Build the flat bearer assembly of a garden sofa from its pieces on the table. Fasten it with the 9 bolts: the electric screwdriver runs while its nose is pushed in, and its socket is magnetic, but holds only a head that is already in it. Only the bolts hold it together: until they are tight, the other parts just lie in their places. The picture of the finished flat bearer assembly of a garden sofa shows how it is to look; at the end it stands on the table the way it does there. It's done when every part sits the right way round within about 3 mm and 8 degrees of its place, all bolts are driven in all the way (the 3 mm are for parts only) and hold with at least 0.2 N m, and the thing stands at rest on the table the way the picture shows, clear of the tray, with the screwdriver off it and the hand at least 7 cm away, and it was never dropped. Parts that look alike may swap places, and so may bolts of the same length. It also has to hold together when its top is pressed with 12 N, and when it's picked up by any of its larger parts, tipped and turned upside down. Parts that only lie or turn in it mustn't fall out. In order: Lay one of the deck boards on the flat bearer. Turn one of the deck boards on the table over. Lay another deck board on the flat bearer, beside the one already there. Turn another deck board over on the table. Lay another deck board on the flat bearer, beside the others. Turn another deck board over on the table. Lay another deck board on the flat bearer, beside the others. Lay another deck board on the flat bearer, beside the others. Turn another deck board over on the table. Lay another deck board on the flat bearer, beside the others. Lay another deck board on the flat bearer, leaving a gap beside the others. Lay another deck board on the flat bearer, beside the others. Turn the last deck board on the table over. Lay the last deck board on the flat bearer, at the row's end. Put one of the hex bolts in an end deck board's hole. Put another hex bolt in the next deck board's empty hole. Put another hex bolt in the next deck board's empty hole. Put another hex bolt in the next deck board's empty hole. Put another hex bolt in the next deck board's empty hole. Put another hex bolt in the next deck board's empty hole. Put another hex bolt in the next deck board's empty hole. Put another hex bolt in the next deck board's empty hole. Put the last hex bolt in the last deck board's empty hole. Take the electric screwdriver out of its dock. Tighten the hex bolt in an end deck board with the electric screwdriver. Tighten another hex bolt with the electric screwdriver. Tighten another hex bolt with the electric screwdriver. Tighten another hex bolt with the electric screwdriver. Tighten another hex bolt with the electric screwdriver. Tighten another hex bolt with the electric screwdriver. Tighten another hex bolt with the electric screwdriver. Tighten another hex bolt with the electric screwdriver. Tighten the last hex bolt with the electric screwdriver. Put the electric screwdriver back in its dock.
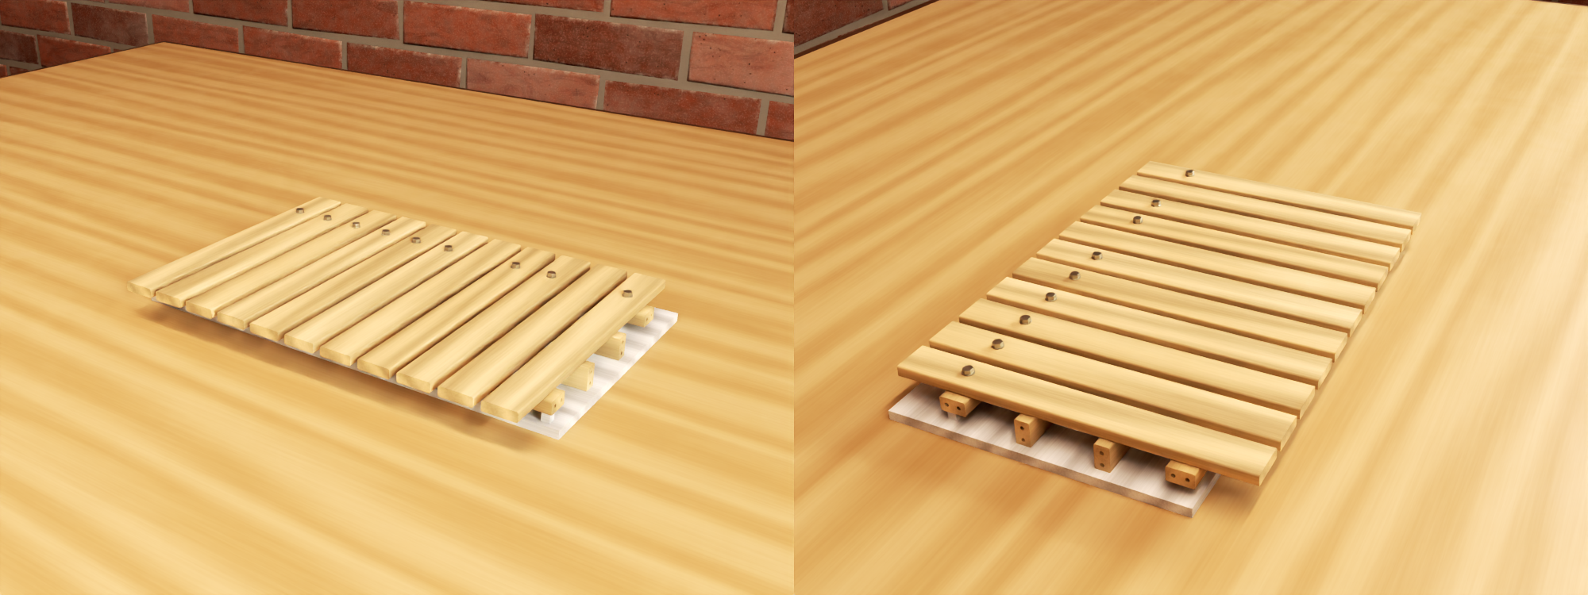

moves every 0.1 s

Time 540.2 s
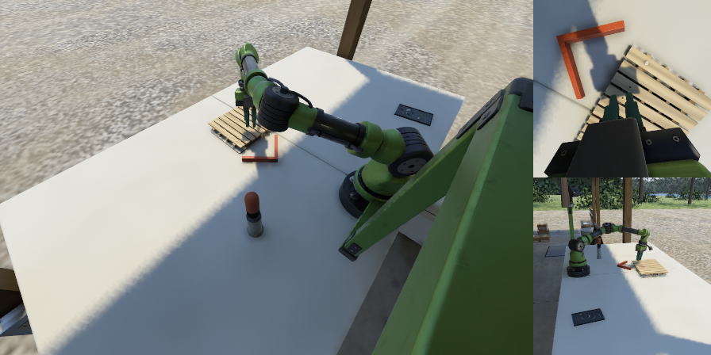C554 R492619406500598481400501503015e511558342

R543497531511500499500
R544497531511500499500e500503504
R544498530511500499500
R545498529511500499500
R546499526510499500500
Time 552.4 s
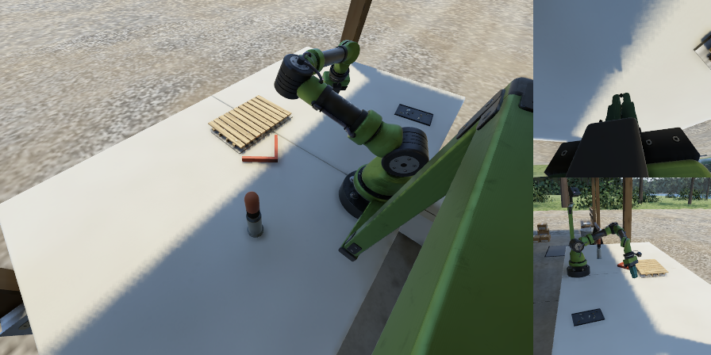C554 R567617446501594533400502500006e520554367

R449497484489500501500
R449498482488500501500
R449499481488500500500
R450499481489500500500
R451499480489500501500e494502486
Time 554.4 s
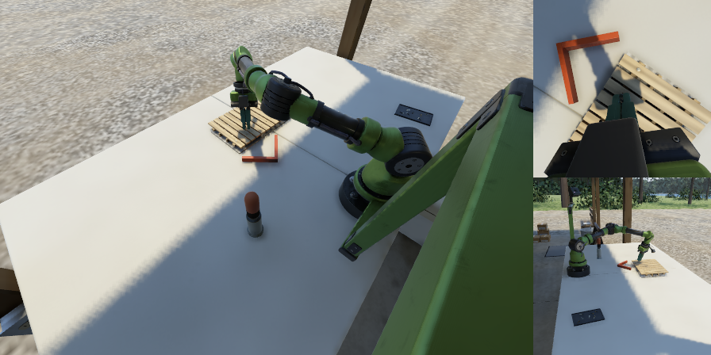C554 R485621403501594465400501499006e512559351

hold
hold
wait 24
R500502501
R499505501
R499506501
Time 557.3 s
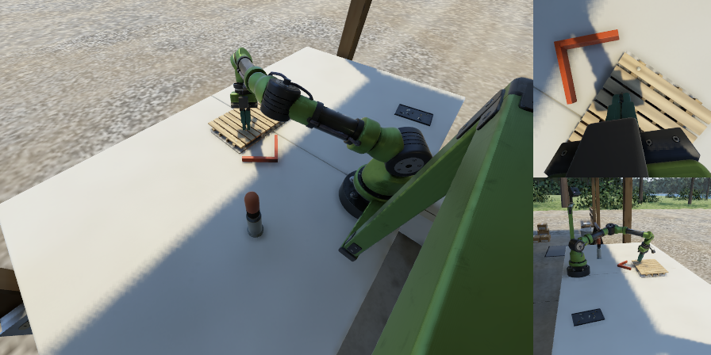C554 R485623404502594466400501499006e512559351

R499506500
R499505500
R500504500
R500502501
hold
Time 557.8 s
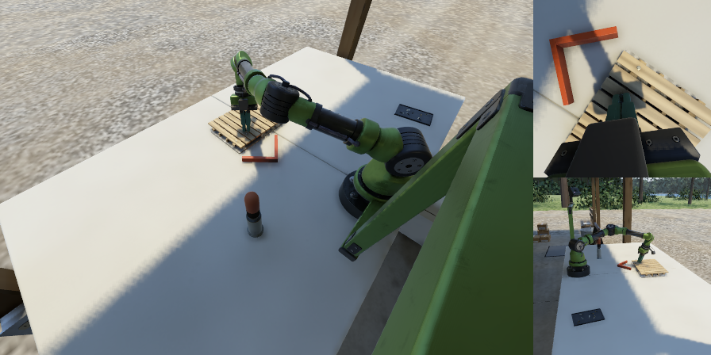C554 R484625404501594466400501499006e512561352

hold
R500500499
hold
R500500500
R500501500
R500502500e498505499
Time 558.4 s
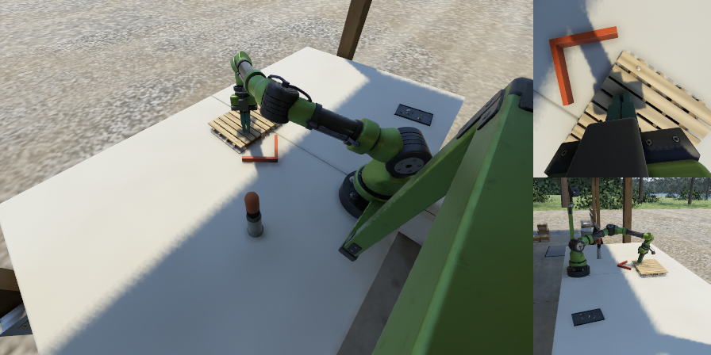C554 R484625404501594466400501499006e512561352

R500502500
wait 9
R501502500
hold
R500502501
hold
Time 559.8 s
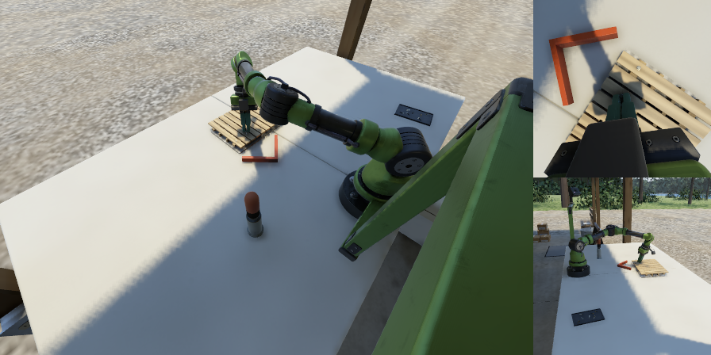C554 R484625404501594465400501499006e512562352

R500502500
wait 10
R501501500
R501501499
hold
R501501499
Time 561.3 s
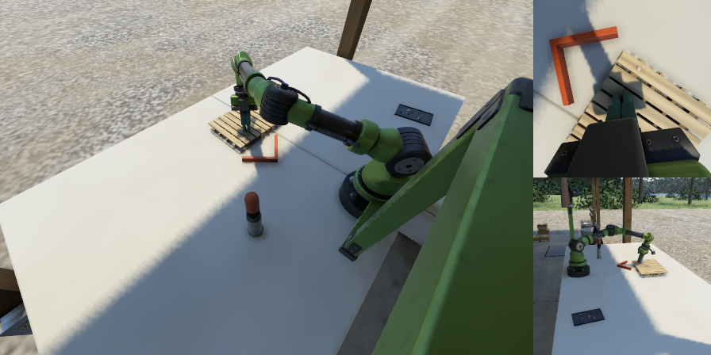C554 R484625404501594465400501499006e511562351

hold
R500500501
R499500501
hold
R499500500
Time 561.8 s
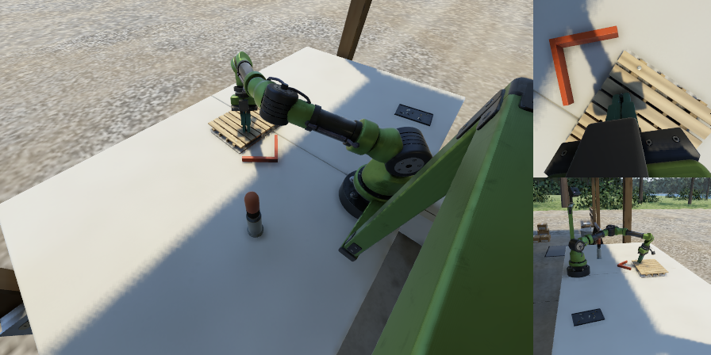C554 R485625404502594465400501499006e512562351

R499500499
hold
R500500500
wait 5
R500500501500500500514
R500500501500500500505
hold
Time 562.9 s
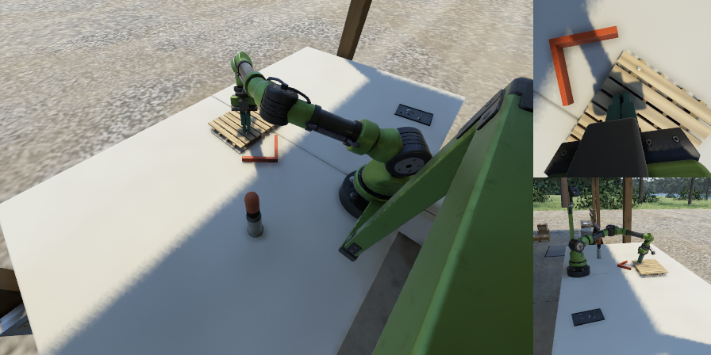C554 R485625404501594465400501499010e511562351

R500500500
hold
hold
hold
hold
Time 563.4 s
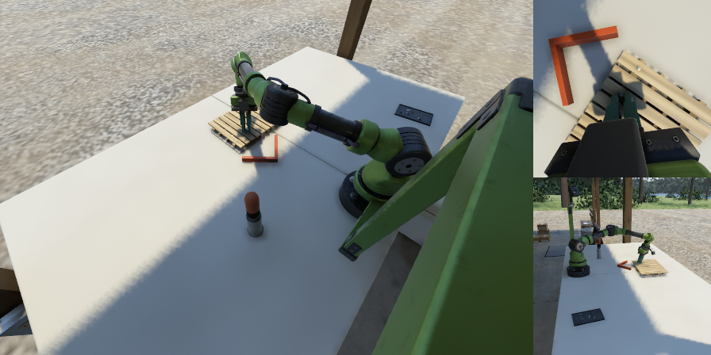C554 R485625404501594466400501499011e511562351

hold
hold
hold
hold
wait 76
R500499500
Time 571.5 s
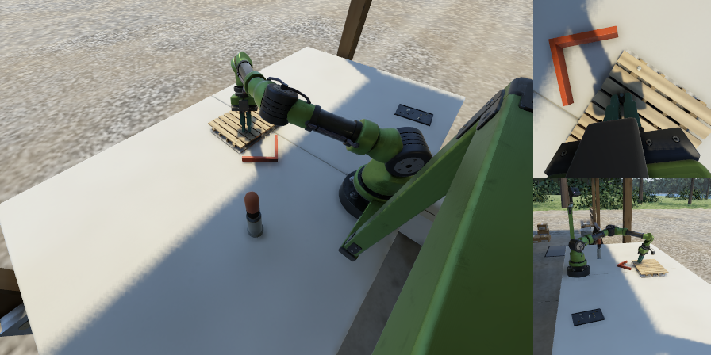C554 R485625404501594466400501499011e511562351

R501496500
R502492501501498500500
R506489504502494500500
R511489507503491500500
R516492511504487501500
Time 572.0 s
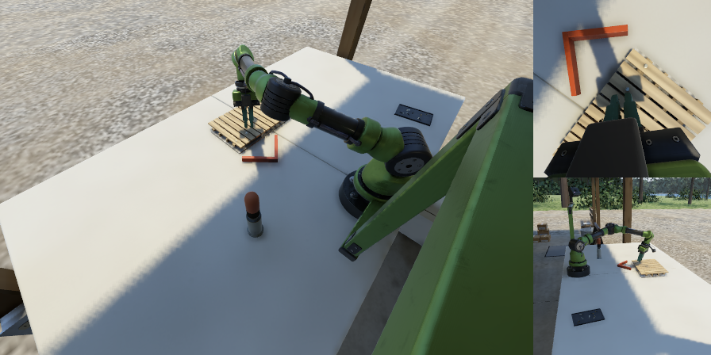C554 R487621405504595468400501492011e512558351

R519495513504483501500
R519497514505482501500
R519498515505482501504
R519498515505482501500
R519498515505482502500
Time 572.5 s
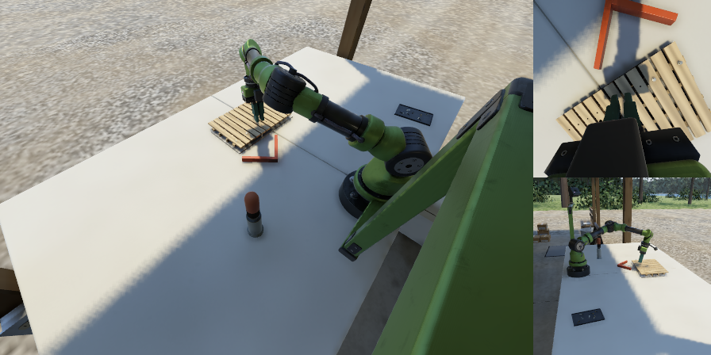C554 R498619414511597480410501457011e514554351

R519498514505482502500
R520498513504482503500
R520498512504482503500
R520498513504482503500
R520499513504482503500
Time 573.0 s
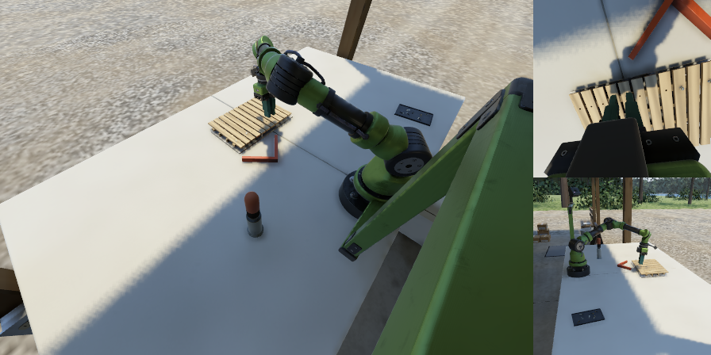C554 R508618420510599489427500432015e516548351

R520499513504482504500
R520499512504482504503
R521499512503482504500
R521499512503482504500e508489506
R520499512503482504500
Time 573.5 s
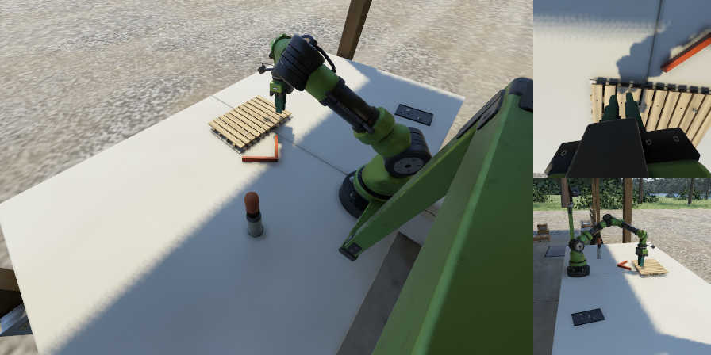C554 R520618427504600499457501410017e520541353

R520500511502482505503
R521500510501481505496
R522499509501482505500
R521499509501482505497
R521500509501482505500
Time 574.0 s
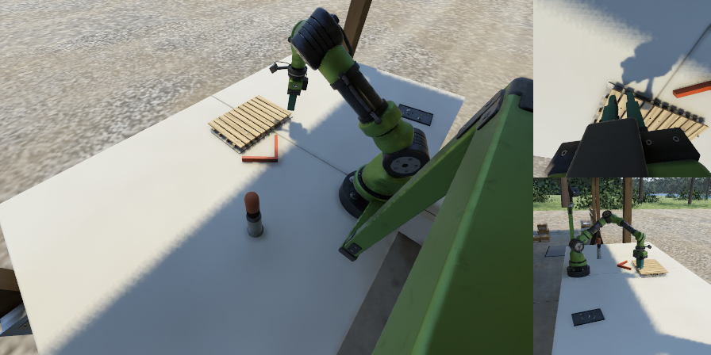C554 R531617432495600500490500401018e528533359

R521499510501482505500
R521499509500482505500
R521499509500482505500
R521499508499482505500
R521499508499482505500
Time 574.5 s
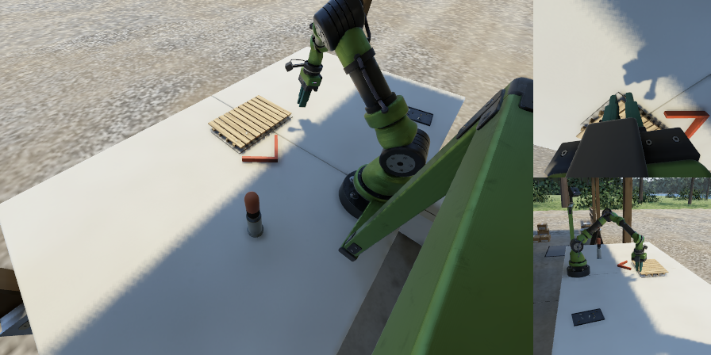C554 R542617437486599496523499403015e539528369

R521500508499482505500
R522500507498481505500
R523500506498481505504
R523500506498482505500
R524499505497482505500
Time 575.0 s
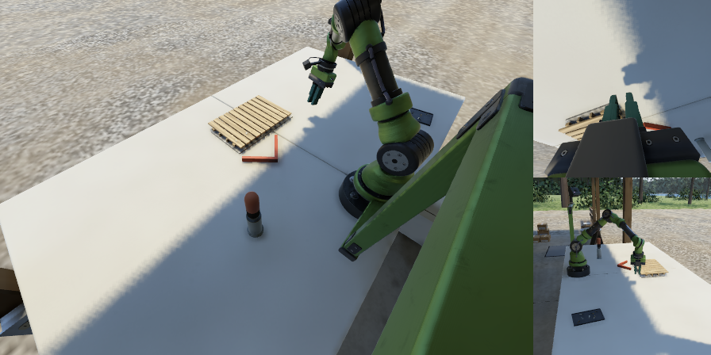C554 R554617441479597486555500416019e550528379

R525499505497482504500
R525500505497482504500
R524501505496482504500
R524501505496482503500
R524501505496482503500
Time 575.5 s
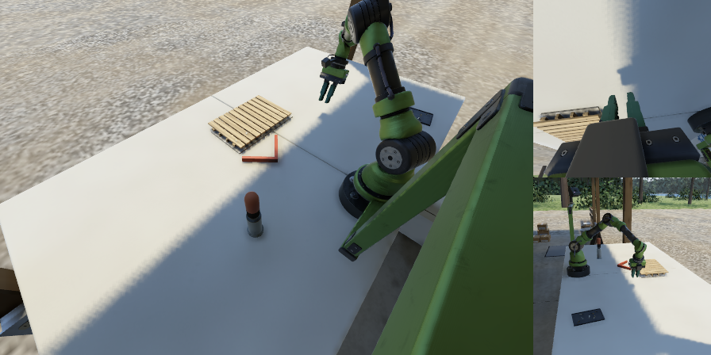C554 R567617443480594472579499439019e561533389

R525500504496482503503
R526500503496482503500
R526500502495482502500
R525500502495482502497
R525500503495482502500
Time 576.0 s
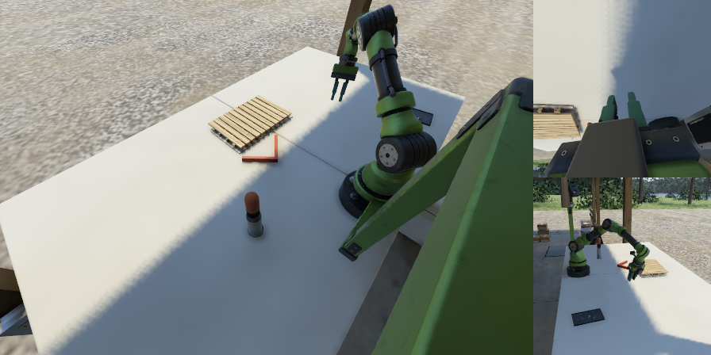C554 R581617445487590458595499469022e571540397

R526501503495482501500
R527501503495482501500
R528501503495481501500
R528501502495481500500
R527501501495482500500
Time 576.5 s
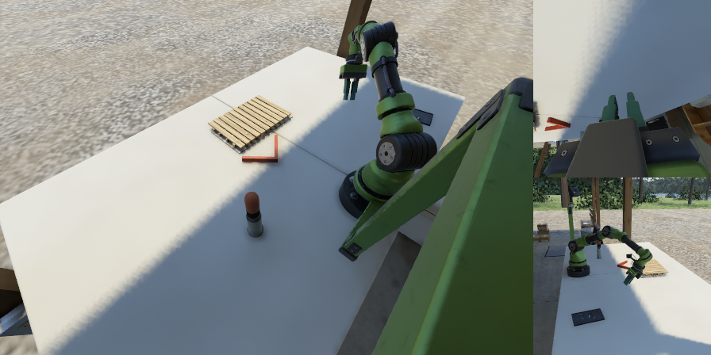C554 R596617446502585448600499503019e579549403

R528500501495482500500
R528500502495482499504
R528501502495482499500
R527501501495482498500
R528501502495481498500
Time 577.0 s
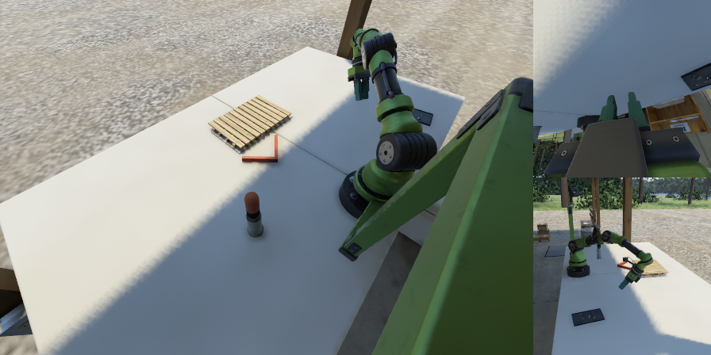C554 R611617447522579443594499535023e583555406

R528500503495481498500
R528500503495482497500
R528500503496482497500
R528501502496482497500
R528501502496482497503
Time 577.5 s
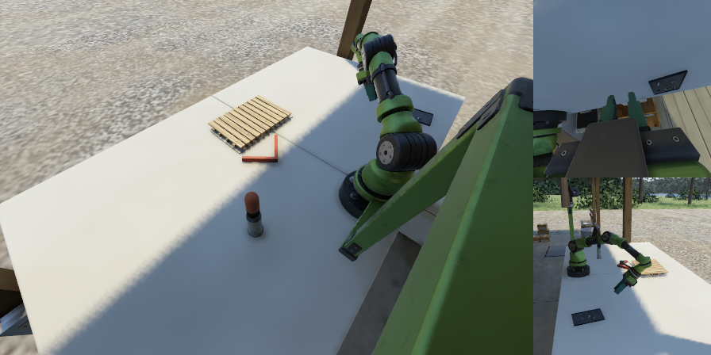C554 R626618449544573448576500565023e583556406

R527502503496481496500
R527502503497481496500
R527501502497482496500
R527501502497482495496
R527501502498482495500
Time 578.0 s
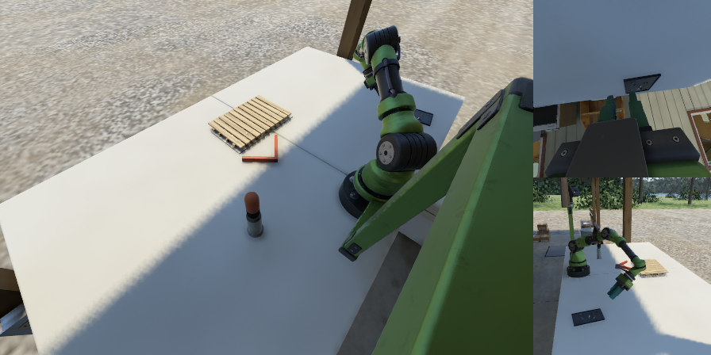C554 R641618450565566462550500587025e582551404

R527501501498482496500
R527501501498482495500e496487494
R526501501498481495500
R526501502499481495500
R526501502500482495500
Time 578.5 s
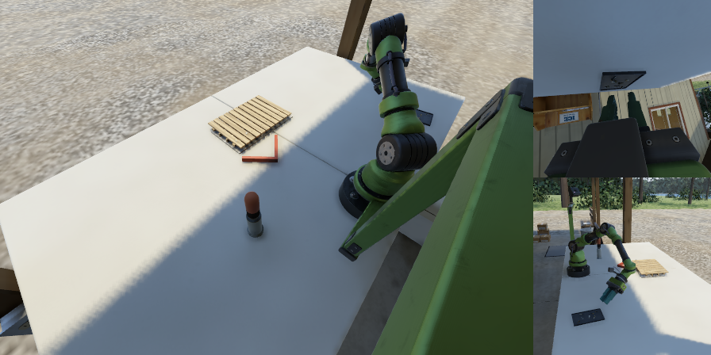C554 R653619451579559483521500598022e581544401

R526502501500482495504
R526502501500481494500
R525502501500481494500
R523503502500482495500
R520505502500485496500
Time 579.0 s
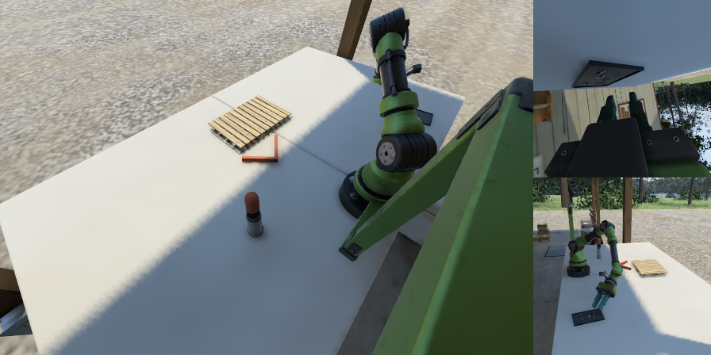C554 R668621452585551513485501599026e580541399

R515507501500488497500
R509507500500493498500
R504506500501497499500
R501503500501499500503
hold
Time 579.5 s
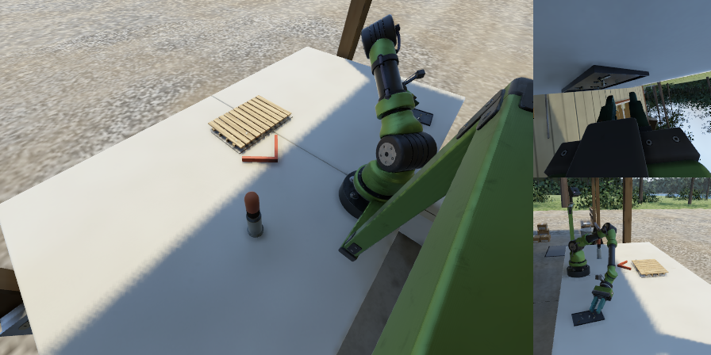C554 R671623452585549521476500597026e578545401

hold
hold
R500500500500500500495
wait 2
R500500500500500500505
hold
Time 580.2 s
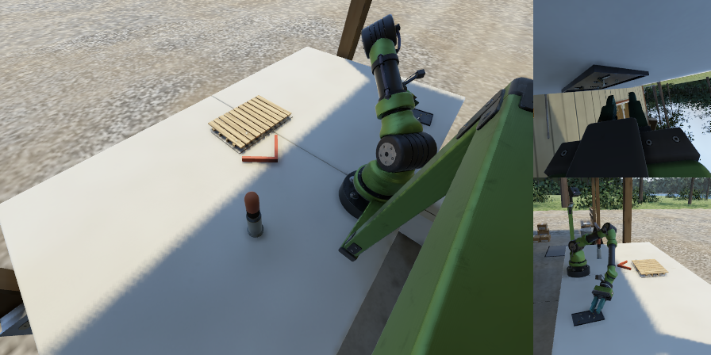C554 R671623452585549521476500597024e578545401

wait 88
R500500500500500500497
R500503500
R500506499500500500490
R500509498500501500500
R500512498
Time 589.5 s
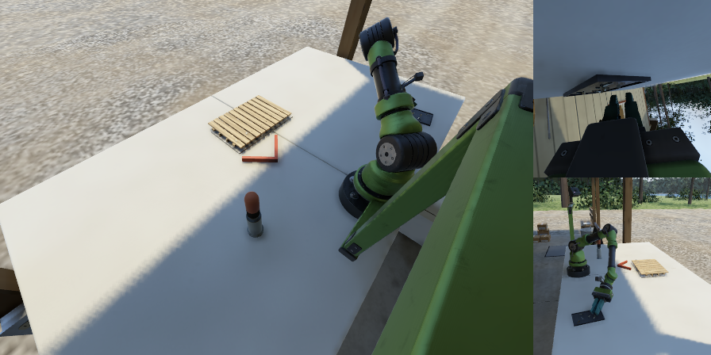C554 R671626451585549520477500597014e577547402

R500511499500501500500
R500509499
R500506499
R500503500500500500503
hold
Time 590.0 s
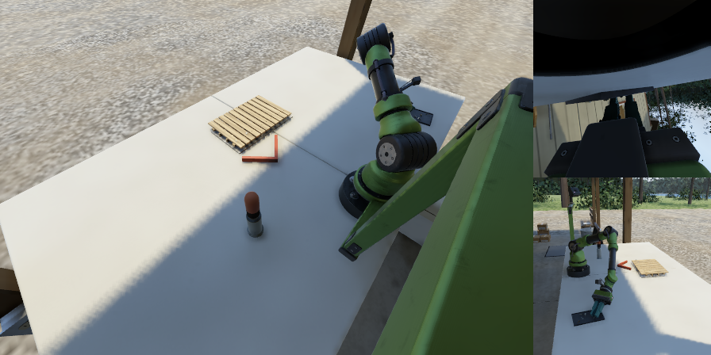C554 R671630451585549520477500597014e577550403

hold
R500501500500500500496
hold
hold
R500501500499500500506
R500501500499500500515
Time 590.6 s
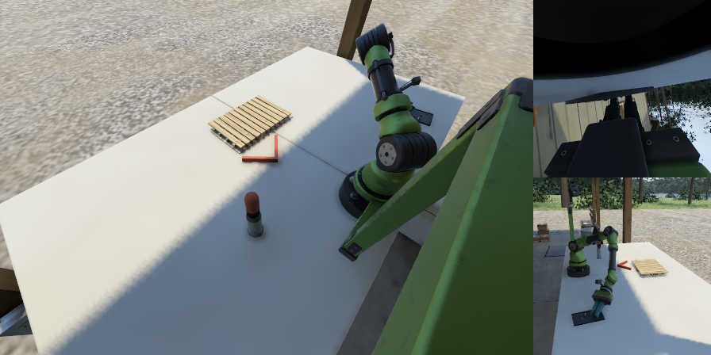C554 R671630451585549519477501597012e577550403

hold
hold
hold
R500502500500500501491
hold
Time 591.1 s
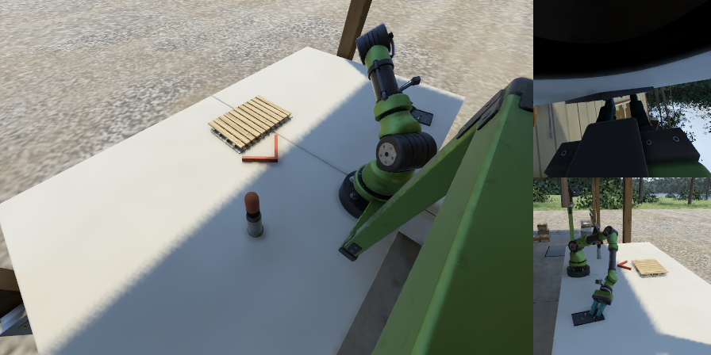C554 R671630451585549519477501597028e577550403

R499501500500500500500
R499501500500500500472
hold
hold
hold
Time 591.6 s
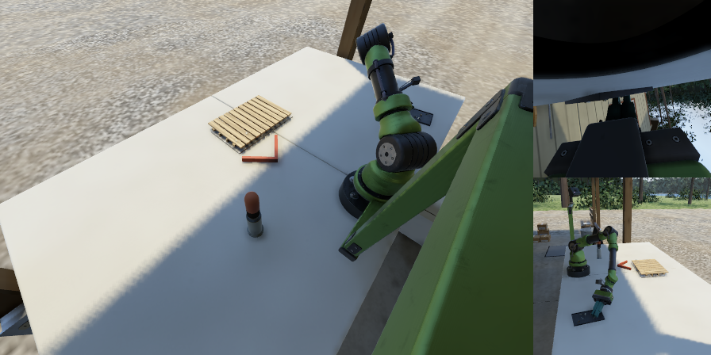C554 R671630451585549520477500597006e577550403

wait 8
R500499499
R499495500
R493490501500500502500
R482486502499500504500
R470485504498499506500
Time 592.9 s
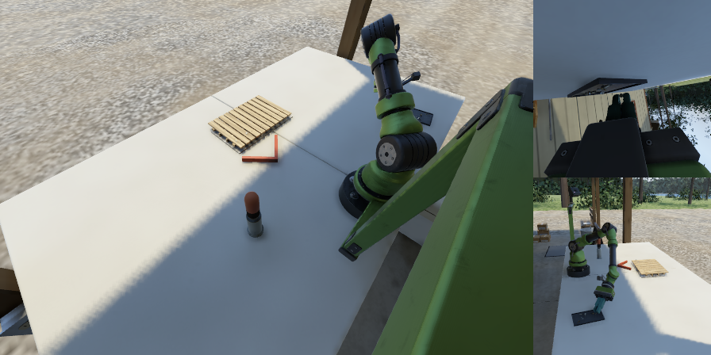C554 R666625452583552519477501597006e577545401

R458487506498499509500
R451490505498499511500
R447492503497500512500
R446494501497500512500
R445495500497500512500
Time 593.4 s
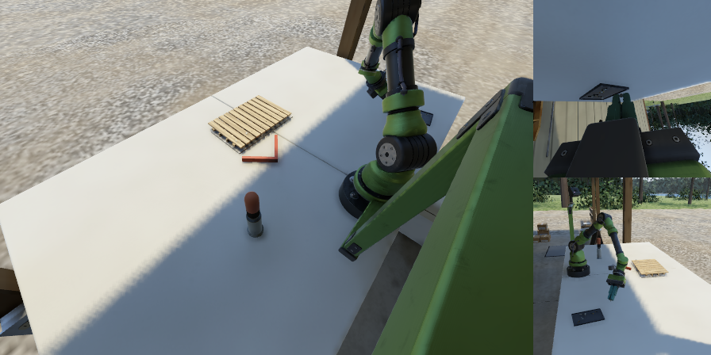C554 R639620453571568518476500597006e576530391

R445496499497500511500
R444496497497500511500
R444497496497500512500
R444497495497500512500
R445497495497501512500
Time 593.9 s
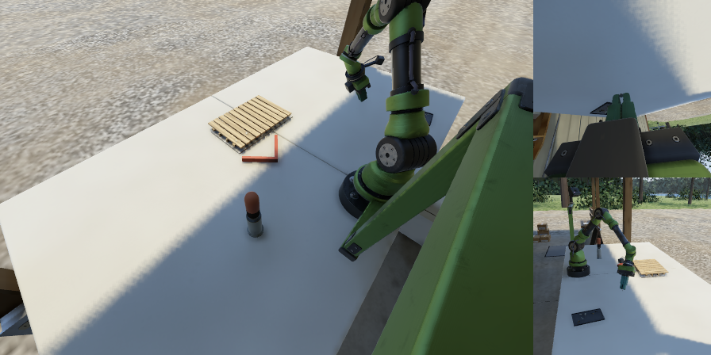C554 R609618451555582514475500597006e574522383

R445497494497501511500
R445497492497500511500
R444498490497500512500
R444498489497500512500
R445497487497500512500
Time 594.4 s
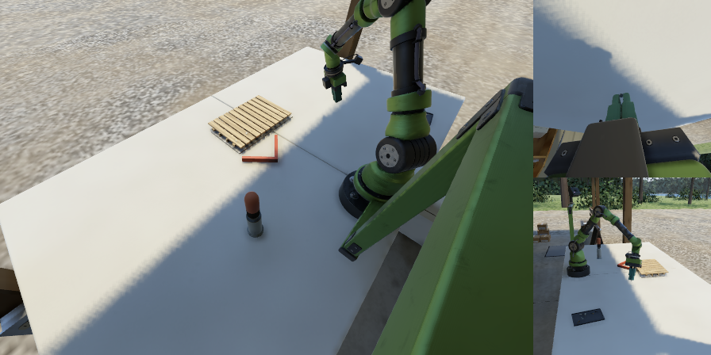C554 R579617446537593509476500597006e571519379

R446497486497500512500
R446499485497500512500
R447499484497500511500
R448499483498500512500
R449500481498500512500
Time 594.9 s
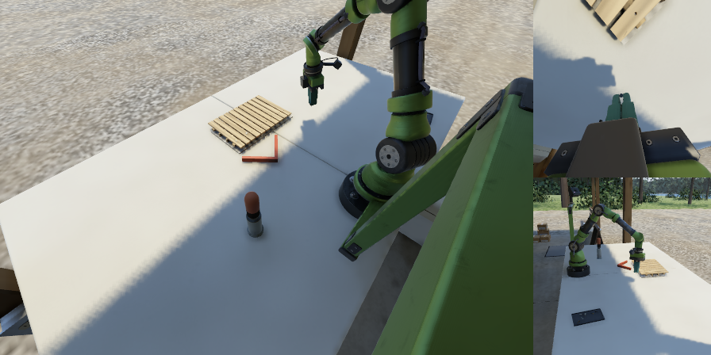C554 R551616437516599505476499597006e569517375

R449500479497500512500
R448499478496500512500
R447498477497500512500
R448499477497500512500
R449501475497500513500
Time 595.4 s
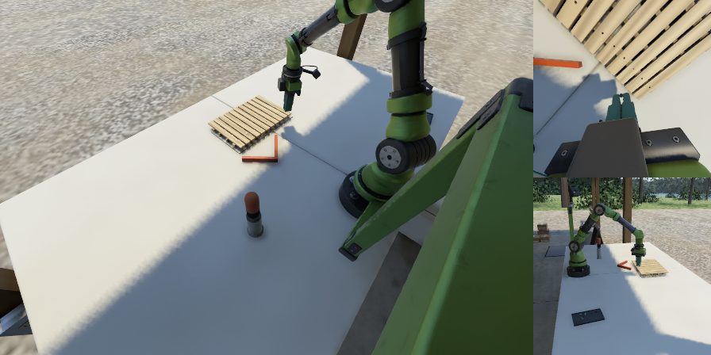C554 R523616425494600499476500597006e566517373

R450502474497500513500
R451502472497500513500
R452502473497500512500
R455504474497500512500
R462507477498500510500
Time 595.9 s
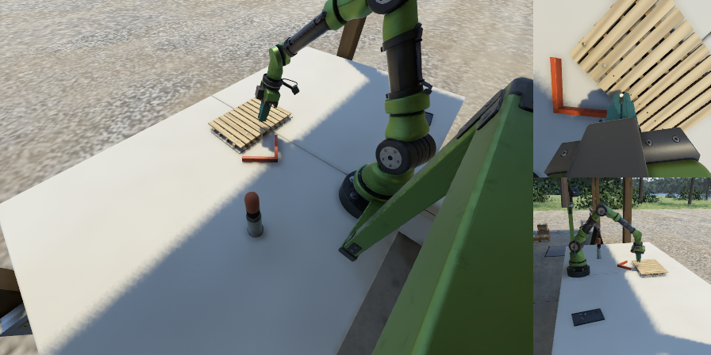C554 R498618410472596493476500597006e562517373

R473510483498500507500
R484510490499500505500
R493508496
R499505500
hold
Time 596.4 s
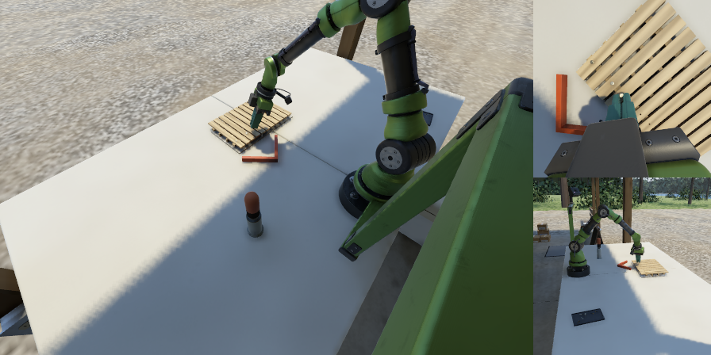C554 R492622407467594492476499597006e560520375

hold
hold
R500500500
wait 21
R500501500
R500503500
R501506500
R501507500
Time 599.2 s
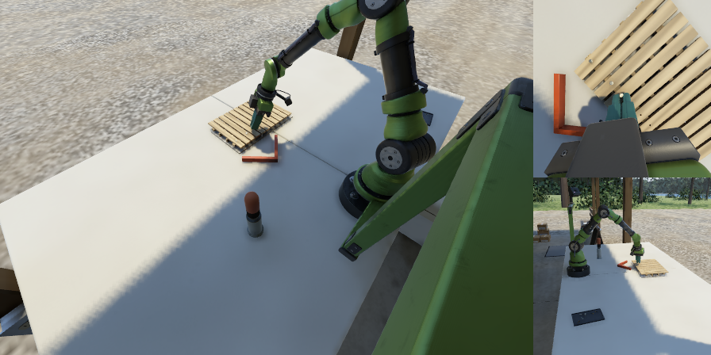C554 R492623407467594492476499597006e560520376

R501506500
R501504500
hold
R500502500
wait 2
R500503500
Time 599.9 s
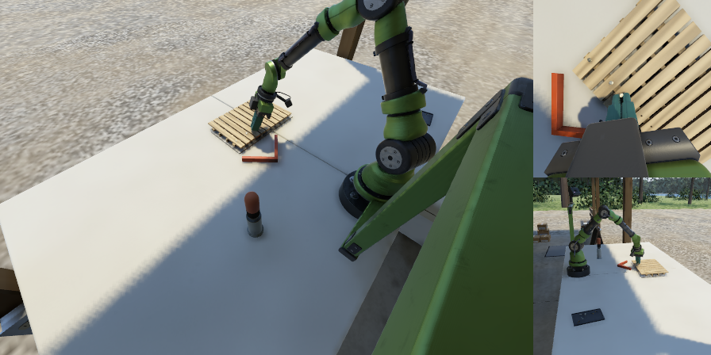C554 R492624407466594492476499597006e560521376

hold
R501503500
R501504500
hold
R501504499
